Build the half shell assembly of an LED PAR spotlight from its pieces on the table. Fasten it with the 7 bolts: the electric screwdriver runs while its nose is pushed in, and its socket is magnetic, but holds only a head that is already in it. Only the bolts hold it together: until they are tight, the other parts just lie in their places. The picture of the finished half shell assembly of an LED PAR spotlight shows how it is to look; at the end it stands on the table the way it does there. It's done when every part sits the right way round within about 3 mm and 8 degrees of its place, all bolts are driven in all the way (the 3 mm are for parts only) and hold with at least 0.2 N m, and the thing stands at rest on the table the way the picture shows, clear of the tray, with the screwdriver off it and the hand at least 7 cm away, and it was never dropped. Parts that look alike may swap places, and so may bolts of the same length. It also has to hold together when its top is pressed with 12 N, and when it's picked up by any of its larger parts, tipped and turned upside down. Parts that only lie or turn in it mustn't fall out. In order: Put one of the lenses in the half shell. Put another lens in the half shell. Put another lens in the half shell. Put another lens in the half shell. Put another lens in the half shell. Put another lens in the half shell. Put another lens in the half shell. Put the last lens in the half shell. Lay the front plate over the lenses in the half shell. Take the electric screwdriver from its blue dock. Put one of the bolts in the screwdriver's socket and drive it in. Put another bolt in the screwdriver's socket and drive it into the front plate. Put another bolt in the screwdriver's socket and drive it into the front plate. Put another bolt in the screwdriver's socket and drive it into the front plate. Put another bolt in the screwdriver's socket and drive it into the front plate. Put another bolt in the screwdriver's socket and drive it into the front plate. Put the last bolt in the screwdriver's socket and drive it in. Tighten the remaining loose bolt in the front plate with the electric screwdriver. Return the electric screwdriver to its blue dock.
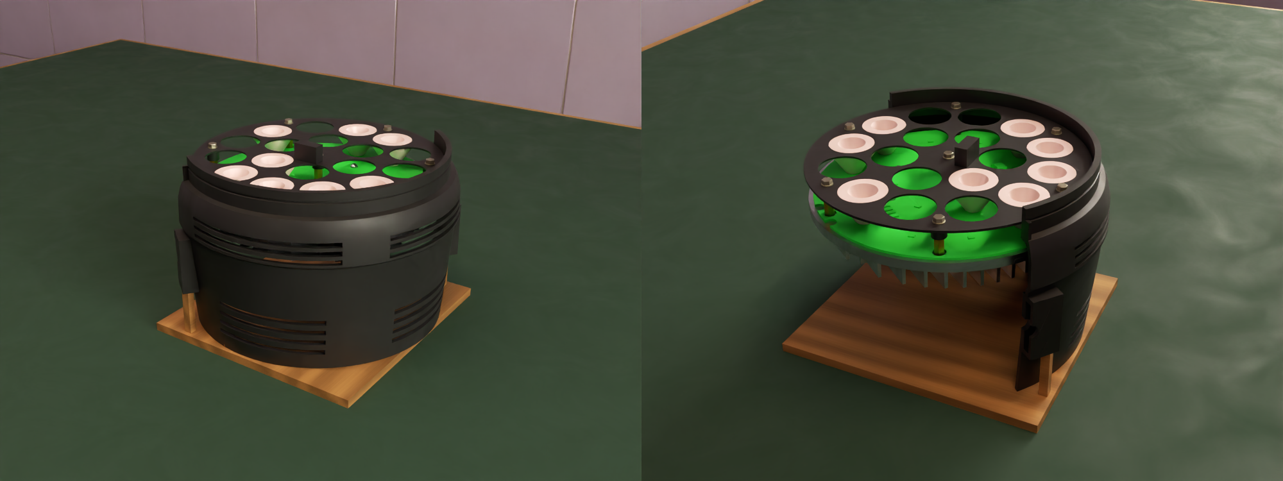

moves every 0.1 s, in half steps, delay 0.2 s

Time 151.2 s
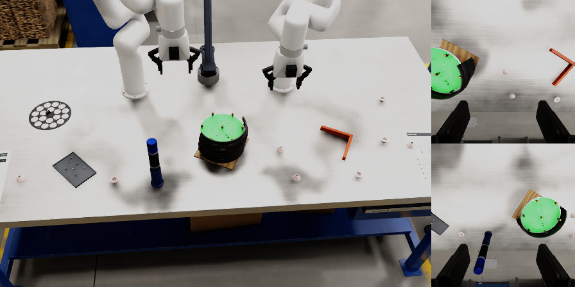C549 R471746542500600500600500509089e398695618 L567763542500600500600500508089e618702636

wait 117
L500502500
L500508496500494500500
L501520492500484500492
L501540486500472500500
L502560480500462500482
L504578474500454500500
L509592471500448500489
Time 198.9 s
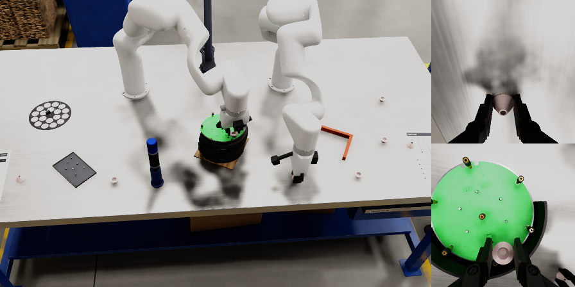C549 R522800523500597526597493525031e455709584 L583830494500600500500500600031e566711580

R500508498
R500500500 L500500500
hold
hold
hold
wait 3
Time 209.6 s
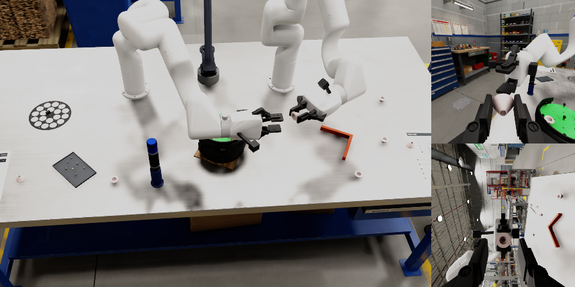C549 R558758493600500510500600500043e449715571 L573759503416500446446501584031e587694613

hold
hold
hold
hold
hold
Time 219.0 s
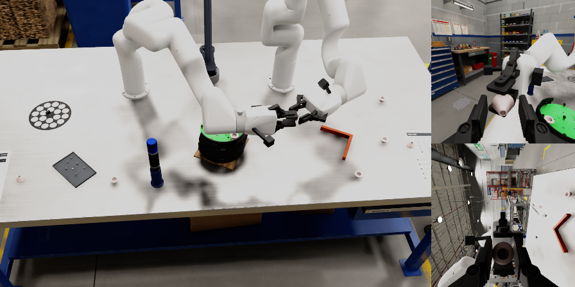C549 R568758499600500510500600500031e453716573 L573759503416500446446501584044e587694613

R491500493 L511500507
R483502491496500502500 L527502512500500498500
R475504490492498503500 L539504517502500494500
R468506495479498506500 L559512515509500485500
R460512499467496509500 L565522512514502475500
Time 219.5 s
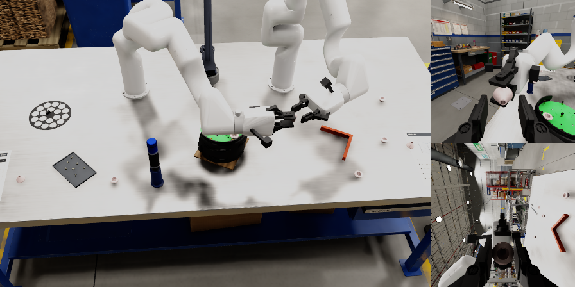C549 R565759498599501510499600497031e451715573 L578759506416502446446501584044e588694614

R459518509455492514500e492480521 L578538501521502462500
R459520513444490519500 L583552493524502450500
R460518521436484521500 L590558485527504442500
R460522523434480523500 L586562485527506438500
R456526520434476523500 L586564485526508434500
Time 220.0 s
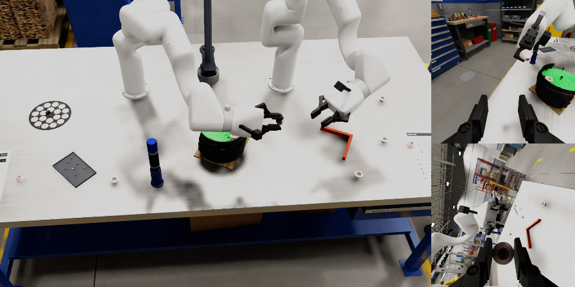C549 R555763500597519513489589455031e448710578 L598769506423540451448504585044e590694612

R458522521436474521500 L586564485524510434500
R456522520436470521500 L584572485525514436500e490516447
R458524525438466521500 L582572483523518438500
R456522522440462519500 L578574484523522440500
R454524520442460519500 L582576485523524440500
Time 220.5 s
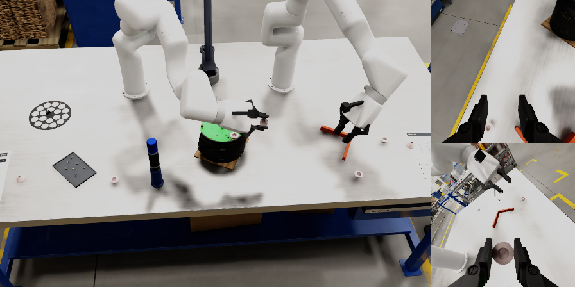C549 R544769506588545517493546412031e445704584 L620786503454584471462511592044e588698600

R454524522446456518500 L571578488522526448500
R456524524448452518500 L563582489522526454500
R454524520450450518500 L551584490519522461500
R454522522452448516500 L537580491514516471500e483542442
R456522524456446516500 L523568494509510483500
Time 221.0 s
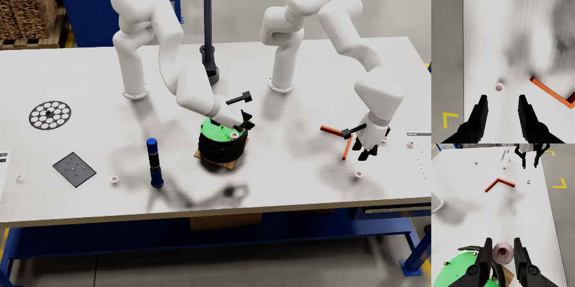C549 R531776511572567521528499404031e441701588 L638806499492600495487504599044e586707583

R454522522459444515500 L510556497505506490500
R456524522463440515500 L506540501
R458526523467440513500 L500524502
R464530519473446512500 L500510500
R471536514479456508500
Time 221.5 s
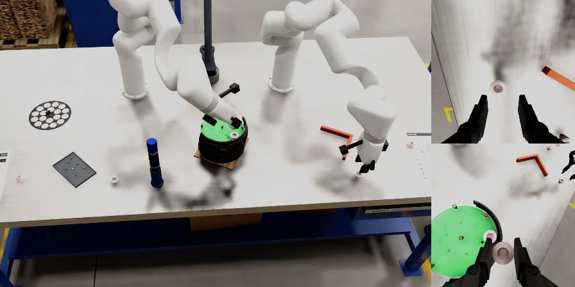C549 R520782517551583525572475436031e439699590 L642819499500600500492500600044e585713576

R481542510487470507500
R488538505494482503500
R494528501496492502500e512504499
R498524502
R502512502
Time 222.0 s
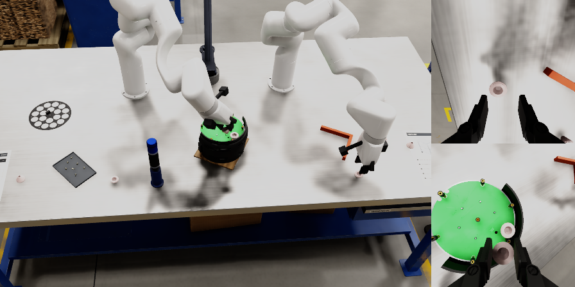C549 R514791519540588526587472459031e440700589 L642819499500600500492500600044e585713576

hold
hold
hold
R500500500
hold
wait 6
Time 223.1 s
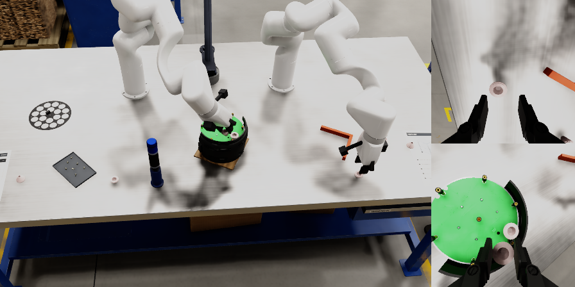C549 R515793519540588526587472459031e441700590 L642819499500600500492500600044e585713576

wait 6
R500502500
R500504500
R500510500
R500512500
R500512502502500500500
R500510500
R500512500
R500510500
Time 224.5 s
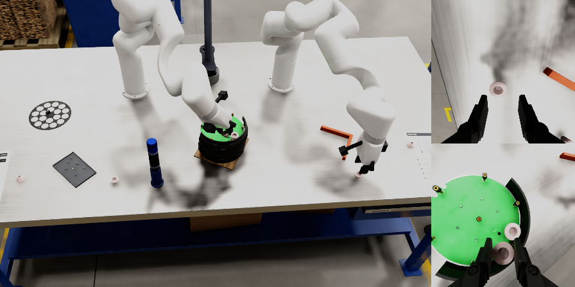C549 R515795519540588527587473459031e442701589 L642819499500600500492500600044e585713576

R500512500
R500512500
R500514500
R500512500
R500512500
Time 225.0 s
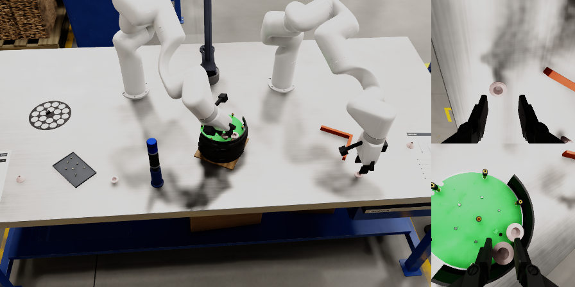C549 R515798519540588527587473459031e443702588 L642819499500600500492500600044e585713576

R500512500
R500512500
R498510502
R500500500
hold
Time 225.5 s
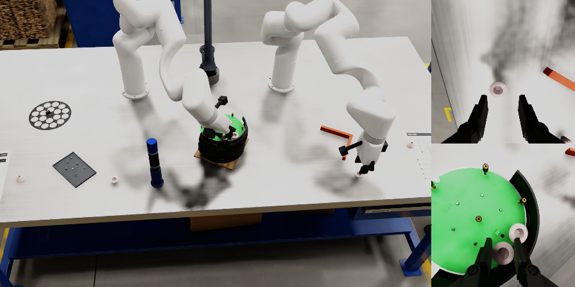C549 R515801519540588527587472459031e443702587 L642819499500600500492500600044e585713576

hold
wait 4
R500500500500500500514
R500500502500500500505
hold
hold
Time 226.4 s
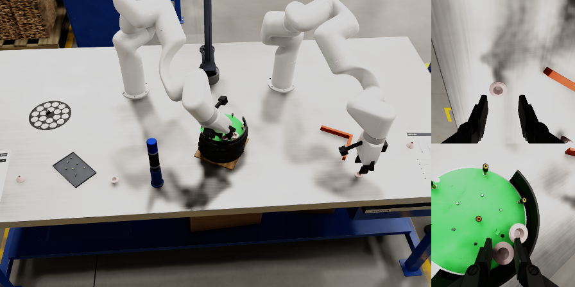C549 R515801519540588527587473459038e443702587 L642819499500600500492500600044e585713576

hold
hold
hold
R500498500
R498492500
R500478500
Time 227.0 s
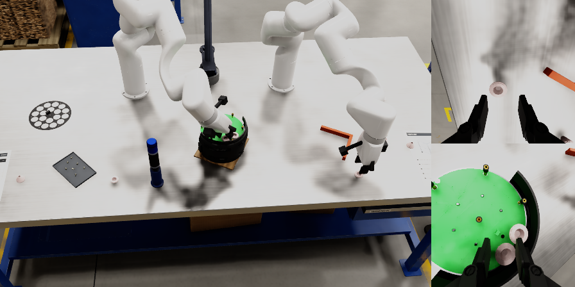C549 R515801519540588527587473459036e443702587 L642819499500600500492500600044e585713576

R500464498
R502462498
R500470498
R500482502
hold
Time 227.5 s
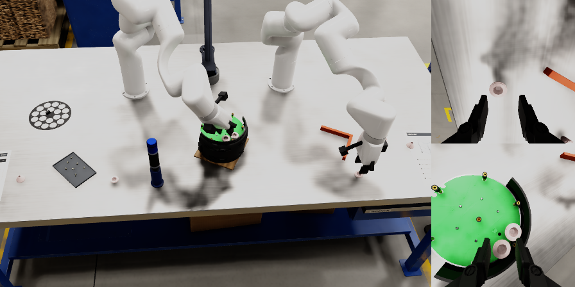C549 R515794519540588527587473459036e441701589 L642819499500600500492500600044e585713576

R500498500
hold
hold
hold
hold
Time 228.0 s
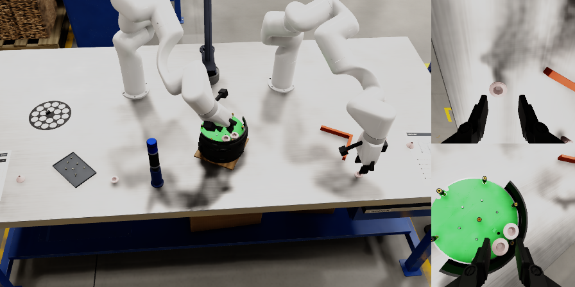C549 R515792519540588527587473459036e441700589 L642819499500600500492500600044e585713576

L500500500500500502500
L498502498499500510500
L498504496498500522500
L495508494497500540500
L493510491496500552500
L493514491496500552500
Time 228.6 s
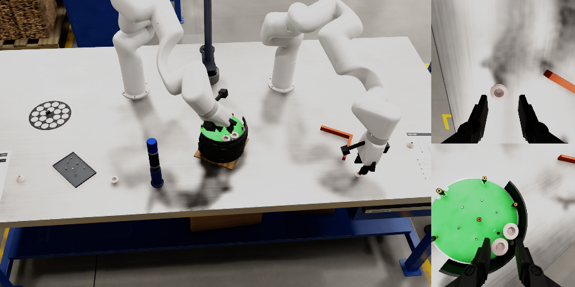C549 R515792519540588527587473459036e441700589 L641820498485599498492500600044e591715575

L491516491494500544500
L495518494496500528500
L502518498499500514500
L498514496
L502512500500500502500
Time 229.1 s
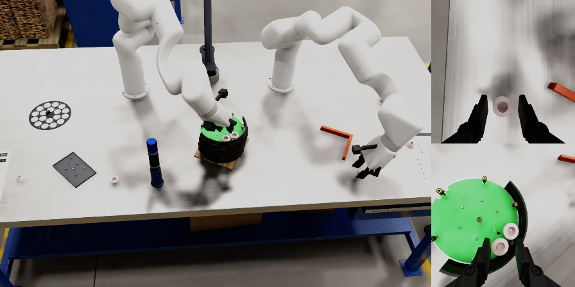C549 R515792519540588527587473459036e441700589 L640824496456590496492501600044e604723571

hold
hold
hold
hold
hold
hold
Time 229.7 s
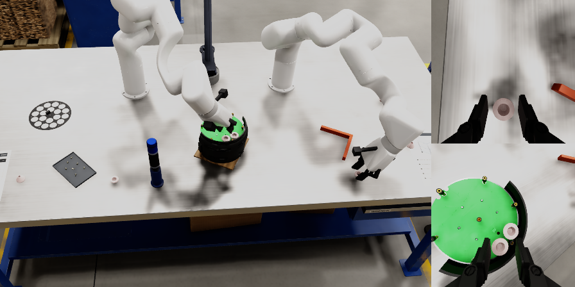C549 R515792519540588527587473459036e441700589 L640826496455589496492501600044e604724571

hold
L498500500
hold
hold
L500500500500500500471
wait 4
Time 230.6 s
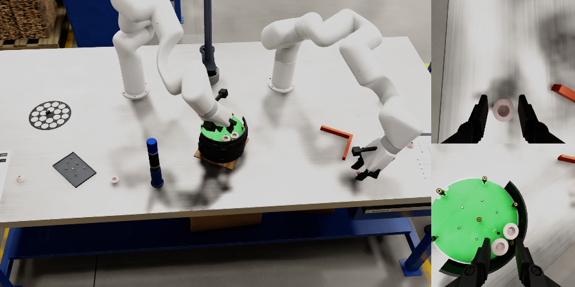C549 R515792519540588527587473459036e441700589 L640826496455589496492501600037e604724571

hold
hold
hold
hold
hold
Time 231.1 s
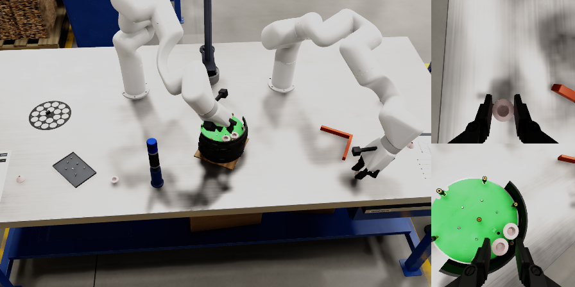C549 R515792519540588527587473459036e441700589 L640826496455589496492501600031e604724571

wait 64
R500498500 L500498500
R498492500 L500492500
R496482500 L500484500
R484474503500504502500 L498470500500498498500
R467472505500506504504 L492458501502496496500
R443470507501510508500 L479448506503492490500
R425472508501514510500 L465448515505484484500
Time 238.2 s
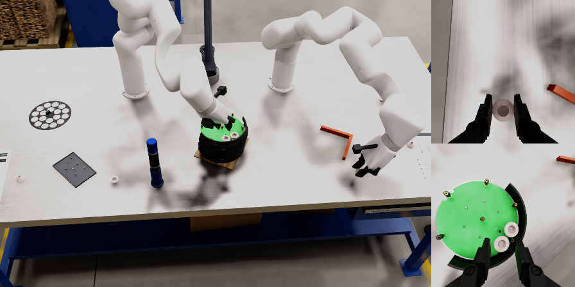C549 R511787520540588526586474457036e438698592 L639820496456590495490500600031e603721573

R405472506501518512500 L440454521508476475500e424432550
R395474509501518516500 L421460527513468469500
R393474509501518516500 L409466530513462469500
R397472507501518516500 L409468534510458471500
R394472501501520516500 L399468534510458475500
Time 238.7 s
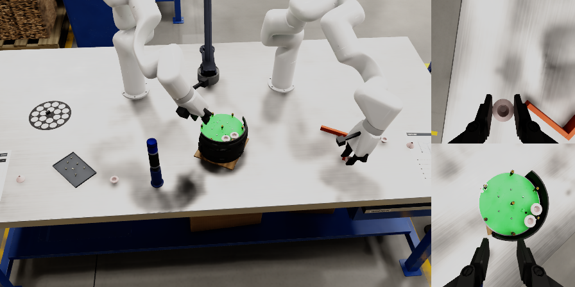C549 R488780522533592521581483444040e424693602 L624809502477597495467497594031e586704587

R394470497498518518500 L397468535510458479500
R394470491498518518500 L398466538509456483500
R401468486496516518504 L400468540507456487500
R396474475495516518500 L393466537507456491500
R401480464495514518500 L397468533504458494500
